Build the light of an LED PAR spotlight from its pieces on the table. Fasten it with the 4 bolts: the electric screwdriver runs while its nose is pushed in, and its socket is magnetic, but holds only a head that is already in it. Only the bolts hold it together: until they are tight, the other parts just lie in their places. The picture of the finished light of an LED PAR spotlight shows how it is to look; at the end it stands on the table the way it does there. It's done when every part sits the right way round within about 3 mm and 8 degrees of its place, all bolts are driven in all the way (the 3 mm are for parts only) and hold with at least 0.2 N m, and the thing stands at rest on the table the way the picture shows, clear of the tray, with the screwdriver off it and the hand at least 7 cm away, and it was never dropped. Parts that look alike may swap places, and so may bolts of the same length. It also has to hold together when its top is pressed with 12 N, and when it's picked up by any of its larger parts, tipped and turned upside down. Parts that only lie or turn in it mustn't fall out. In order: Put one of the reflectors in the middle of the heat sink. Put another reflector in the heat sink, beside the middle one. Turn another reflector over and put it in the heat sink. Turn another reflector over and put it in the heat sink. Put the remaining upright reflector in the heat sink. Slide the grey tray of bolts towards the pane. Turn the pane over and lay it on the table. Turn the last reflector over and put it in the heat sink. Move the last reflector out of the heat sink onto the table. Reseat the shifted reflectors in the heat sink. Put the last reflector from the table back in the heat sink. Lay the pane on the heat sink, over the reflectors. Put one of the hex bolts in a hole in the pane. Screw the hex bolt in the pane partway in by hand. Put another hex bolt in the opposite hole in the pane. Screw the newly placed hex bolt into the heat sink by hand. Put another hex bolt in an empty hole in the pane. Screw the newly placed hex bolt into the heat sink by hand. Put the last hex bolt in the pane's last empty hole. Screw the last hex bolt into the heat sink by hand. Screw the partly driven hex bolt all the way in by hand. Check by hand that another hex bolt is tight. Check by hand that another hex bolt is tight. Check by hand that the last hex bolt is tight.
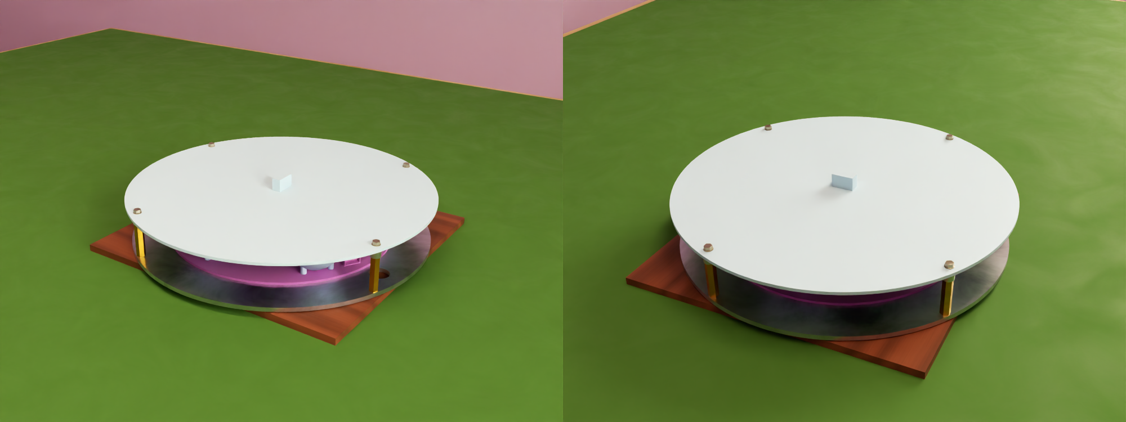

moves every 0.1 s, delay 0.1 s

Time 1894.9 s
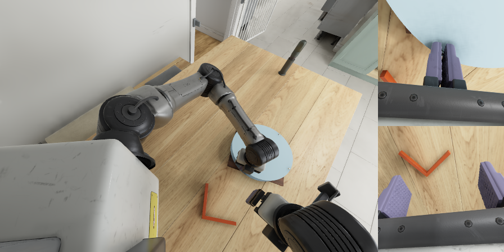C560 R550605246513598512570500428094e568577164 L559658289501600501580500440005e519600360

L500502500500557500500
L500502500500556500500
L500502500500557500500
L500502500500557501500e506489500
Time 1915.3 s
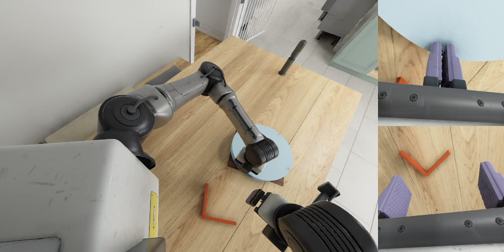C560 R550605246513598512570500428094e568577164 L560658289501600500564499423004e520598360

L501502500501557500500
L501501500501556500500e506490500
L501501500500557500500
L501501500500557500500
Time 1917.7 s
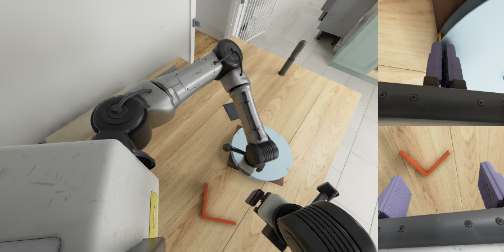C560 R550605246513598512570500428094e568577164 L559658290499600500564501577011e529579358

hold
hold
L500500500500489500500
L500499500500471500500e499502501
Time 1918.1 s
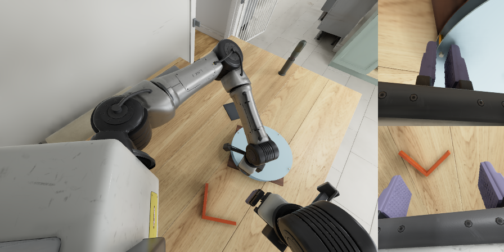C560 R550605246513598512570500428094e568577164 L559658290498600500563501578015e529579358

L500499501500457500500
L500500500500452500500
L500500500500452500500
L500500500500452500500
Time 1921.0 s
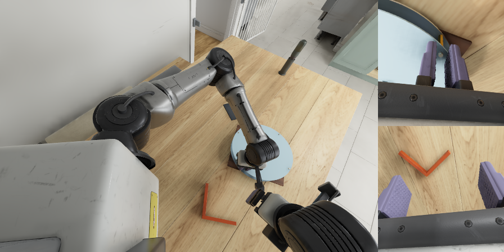C560 R550605246513598512570500428094e568577165 L559658289500600498401500517015e525587360

L500499499500491500500
L500499499500479500500
L500500500500463500500
L500500500500452500500
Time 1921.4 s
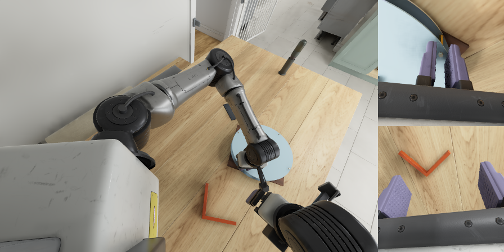C560 R550605246513598512570500428094e568577165 L559657289500600498401500488015e524588360

L500500500500448500500e497507500
L500500500500447500500
L500500500500447500500
L500500500500448500500
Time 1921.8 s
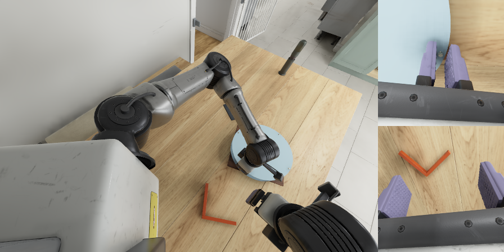C560 R550605246513598512570500428094e568577165 L560657289501600499436500423015e523592360

L500500500500447500500e497507500
L500500500500447500500
L501500501500447500500
L500500501500447500500
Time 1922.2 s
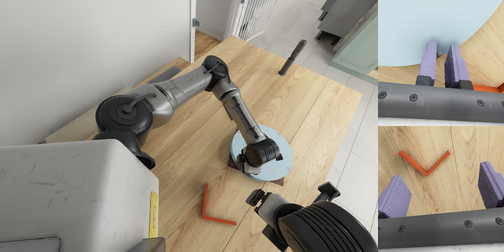C560 R550605246513598512570500428094e568577165 L560657289501600500506500400015e521595360

L500500500500447500500e497507500
L500500500500448500500
L500500500500448500500
L500501500500447500500
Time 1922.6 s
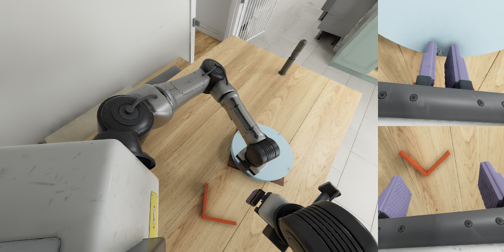C560 R550604246513598512570500428094e568577165 L560657290501600501573500431015e520599360

L499501499500447500500e496508499
L500500499500457500500
L500500500500477500500
L500500500500493500500
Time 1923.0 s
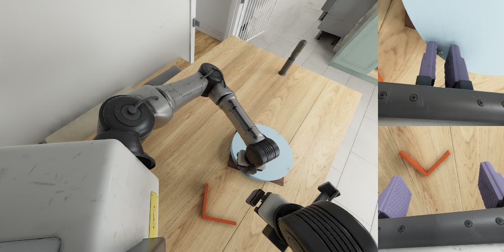C560 R550605246513598512570500428094e568577165 L560658290500600501598501483015e519602359

L500500500
hold
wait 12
L500501501
L500501501500500500485
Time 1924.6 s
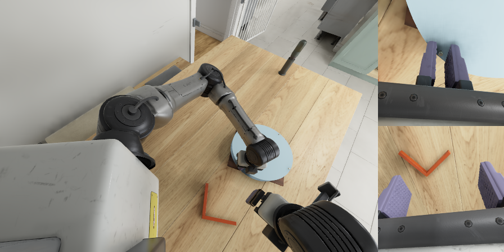C560 R550605246513598512570500428094e568577164 L560658290500600501599500483015e518602360

hold
hold
hold
hold
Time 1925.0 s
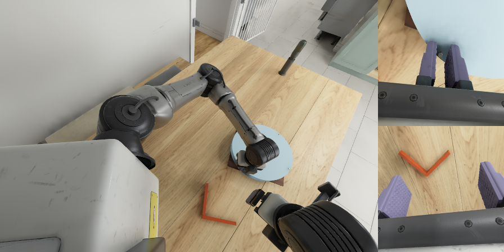C560 R550605246513598512570500428094e568577165 L560658290500600501599500483007e518602360

hold
L500500500
hold
L500500500500506500500
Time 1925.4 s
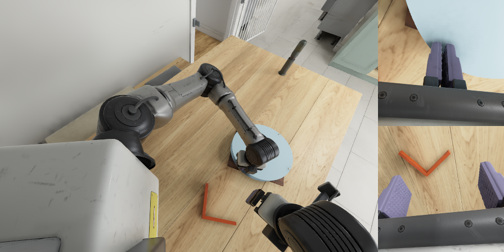C560 R550605246513598512570500428094e568577164 L560658290500600501599500483004e518602360

L500500500500526500500
L500500500500546500500
L500500500500555500500e505489501
L500500500500556500500
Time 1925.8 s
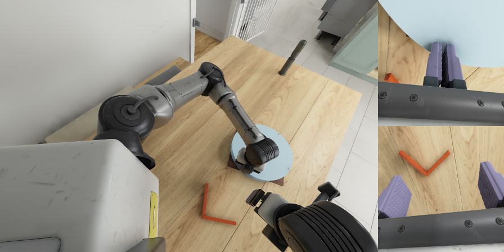C560 R550605246513598512570500428094e568577165 L560658290501600501576500435004e519599360

L500500500500556500500
L500500500500556500500
L500500500500556500500e505489500
L500500500500556500500
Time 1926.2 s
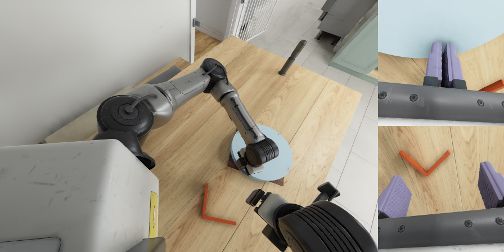C560 R550605246513598512570500428094e568577165 L560658289501600500505500400004e521596360

L500500500500556500500
L500500500500556500500
L500500500500556500500e506490500
L500500500500557500500
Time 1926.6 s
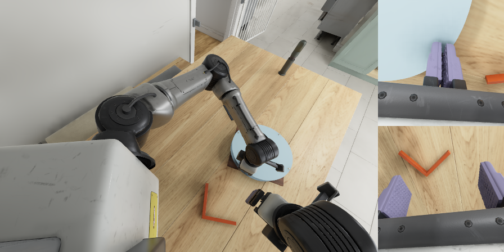C560 R550605246513598512570500428094e568577164 L560658289501600498432499427004e523592360

L500500500500556500500
L500500500500556500500
L500500500500556500500e505489498
L500500500500556500500
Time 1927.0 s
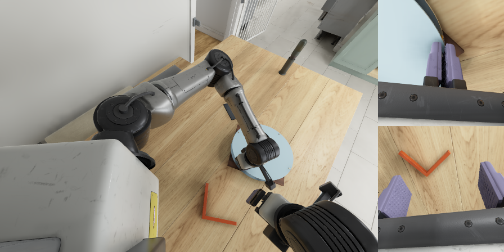C560 R550604246513598512570500428094e568577165 L559657289500600498400500498004e525588360

L500500500500556500500
L500499500500556500500
L500499500500557499500
L500499499500557499500e505489498
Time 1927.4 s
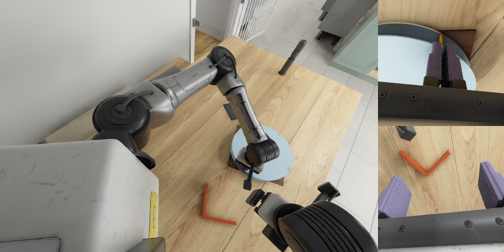C560 R550605246513598512570500428094e568577165 L559658289499600498430500571004e526585359

L500499500500556500500
L500499500500556500500
L500499500500556500500
L500499500500556500500
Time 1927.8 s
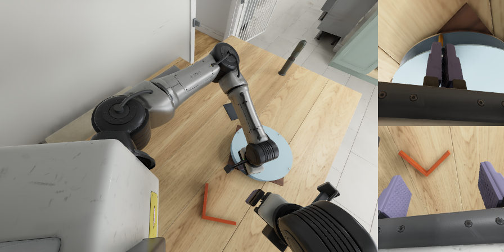C560 R550605246513598512570500428094e568577164 L559658290499600500502501600004e528581359

L500500500500557500500e506489497
L500500500500550500514
L500500500500530500511
hold
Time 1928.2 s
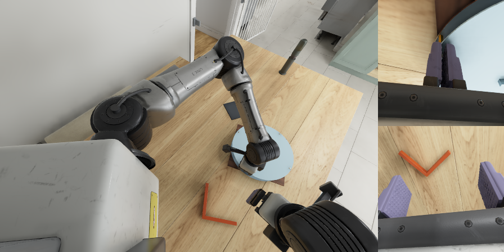C560 R550604246513598512570500428094e568576165 L559657290499600500563500578004e530576358

hold
hold
hold
L500500500500493500500
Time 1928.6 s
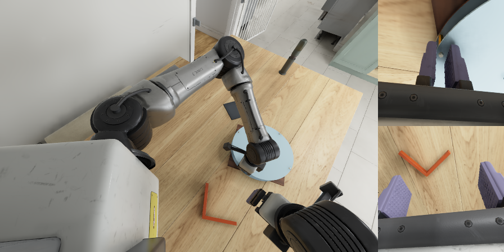C560 R550604246513598512570500428094e568576165 L559657290499600500564500577015e530576358

L500500500500473500500
L500500500500454500500
L500500500500444500500
L500500500500443500500e496507502
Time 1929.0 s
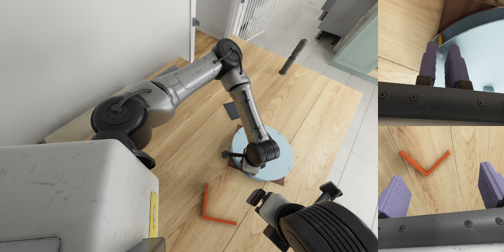C560 R550604246513598512570500428094e568576165 L559657290499600500514501599015e529579358

L500500500500443500500
L500500500500443500500
L499501500500442500500
L499500500500443500500e496508501
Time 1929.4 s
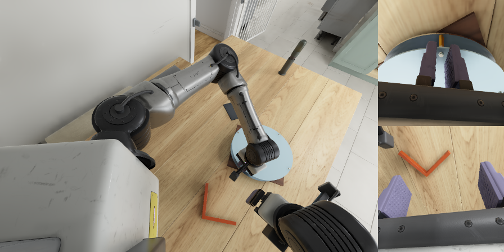C560 R550605246513598512570500428094e568577165 L559658289499600499437500577015e527584359

L500500500500444500500
L501500500500443500500
L500500500500443500500
L500500500500443500500e497507501
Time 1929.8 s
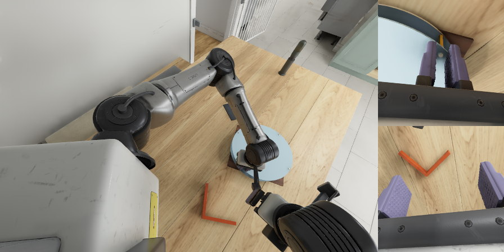C560 R550605246513598512570500428094e568577164 L559658289500600498400500507015e525588360

L500500500500443500500
L501500500500443500500
L500500500500443500500
L500500500500443500500e496508500
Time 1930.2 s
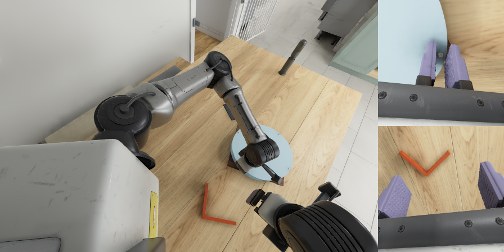C560 R550605246513598512570500428094e568577165 L560658289501600499426500432015e523591360

L500500500500443500500
L500500500500443500500
L500501500500443500500
L500500500500444500500e497507500
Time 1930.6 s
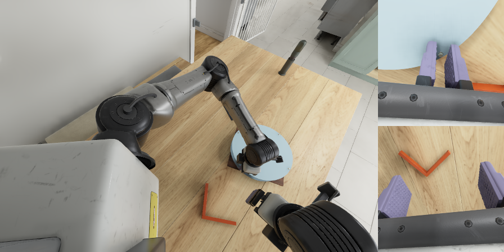C560 R550605246513598512570500428094e568577165 L560658289501600500499500400015e521596360

L500500500500443500500
L500500500500443500500
L500500500500443500500
L500500500500443500500e496508499
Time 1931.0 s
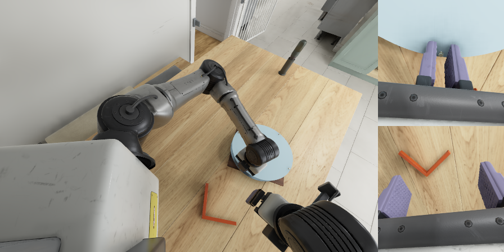C560 R550605246513598512570500428094e568577165 L560658290501600501572500431015e520599360

L500500500500443500500
L500500500500450500500
L499501500500470500500
hold
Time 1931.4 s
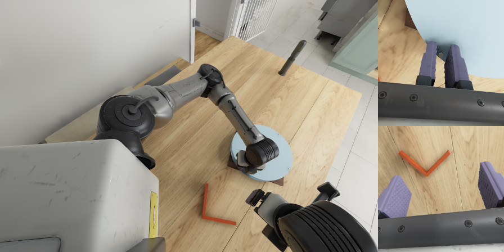C560 R550605246513598512570500428094e568577165 L559658290499600501600501490015e518603359

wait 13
L500500500500500500484
hold
hold
hold
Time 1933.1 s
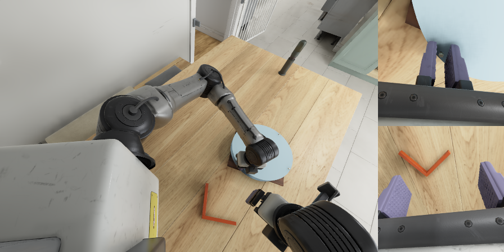C560 R550605246513598512570500428094e568577164 L559658290500600501600500491015e518603359

hold
hold
hold
hold
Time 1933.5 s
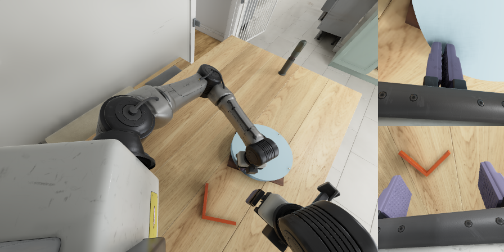C560 R550605246513598512570500428094e568577164 L559658290500600501600500491005e518603359

L500500500500506500500
L500500500500526500500
L500500500500546500500e505490501
L500500500500555500500
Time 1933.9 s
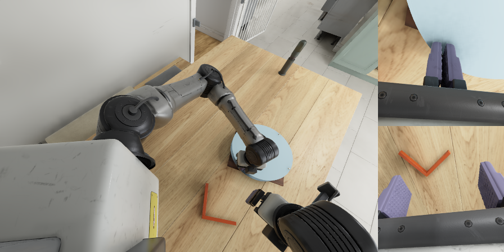C560 R550605246513598512570500428094e568577164 L560658290500600501595500467005e519601360

L500500500500556500500
L500500500500556500500
L500500500500556500500e505489501
L500500500500556500500
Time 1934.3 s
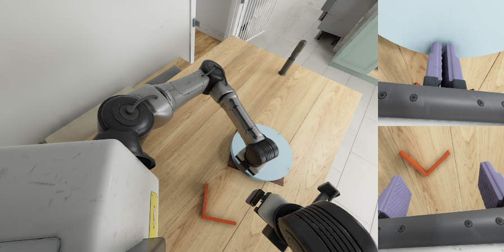C560 R550605246513598512570500428094e568577164 L560658290501600500543500409005e520597360

L500500500500557500500
L500500499500556500500
L500500500500556500500e506489500
L500500500500556500500
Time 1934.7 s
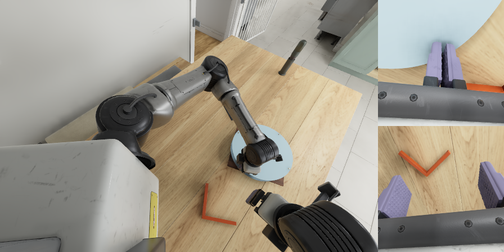C560 R550605246513598512570500428094e568577165 L560658289501600499464500407005e522593360

L500500500500557500500
L500500500500556500500
L500500500500556500500e505489498
L500500500500556500500
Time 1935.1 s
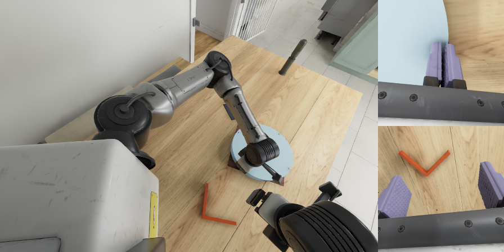C560 R550604246513598512570500428094e568576165 L559657289500600498408499461005e524589360

L500500500500556500500
L500500500500556500500
L500500500500557499500
L500500500500557500500e505490498
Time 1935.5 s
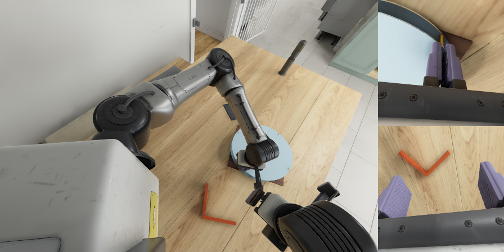C560 R550605246513598512570500428094e568577164 L559658289499600498408500540005e526586360

L500500500500556500500
L500500500500556500500
L500500500500556500500
L500500500500556500500e506489498
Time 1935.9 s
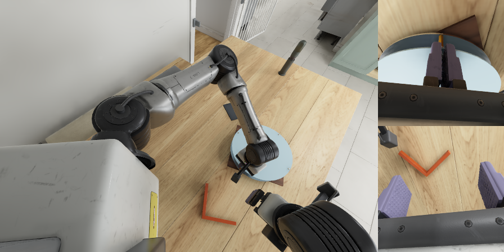C560 R550605246513598512570500428094e568577164 L559659289498600499466501594005e527583359

L500500500500556500500
L500500500500556500500
L500500500500550500514
L500500500500529500511
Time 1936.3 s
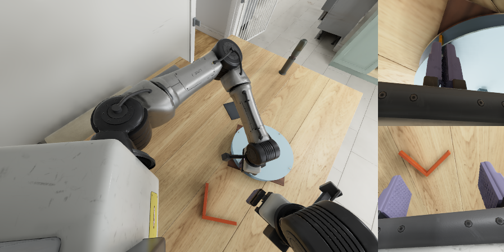C560 R550604246513598512570500428094e568576165 L559657290498600500543500590005e529578358

hold
L500500500500501500500
hold
hold
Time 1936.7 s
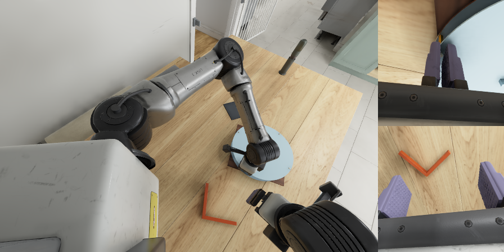C560 R550604246513598512570500428094e568576165 L559657290498600501557501582015e530577358

L500500500500493500500
L500500500500473500500
L500500500500454500500e497505502
L499500500500445500500
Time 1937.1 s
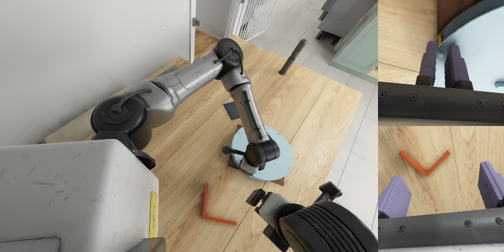C560 R550604246513598512570500428094e568576165 L559657290498600500536501593016e529579358

L500500500500444500500
L500500500500444500500
L500500500500444500500e496507501
L500500500500444500500
